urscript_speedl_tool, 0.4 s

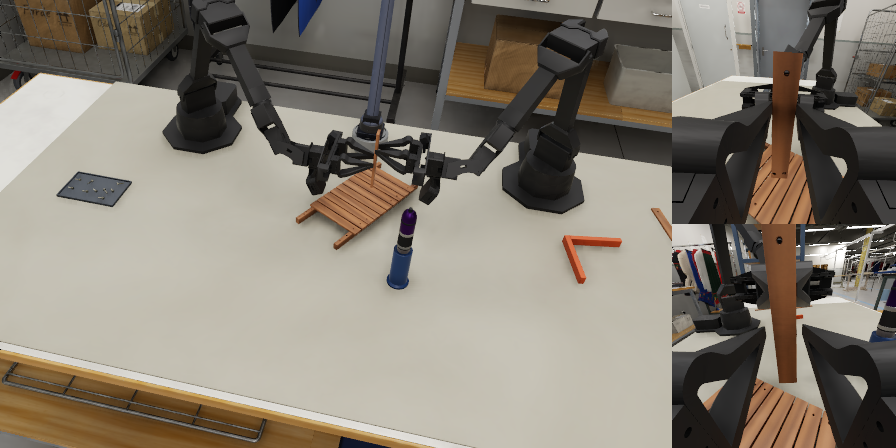R 105 726 973, 98 1 -22, -22 0 -98, 33. L 128 693 967, -98 0 21, 21 0 98, 20. Camera 887, 3 69 73, 100 -4 0

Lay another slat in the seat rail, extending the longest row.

speedl(in_tool([-0.001, 0.003, 0.006, -0.02, 0.01, 0.01]), a=5) # right
rq_move(197) # right
speedl(in_tool([0.000, -0.001, 0.000, 0.00, 0.00, 0.01]), a=5) # left
rq_move(196) # left
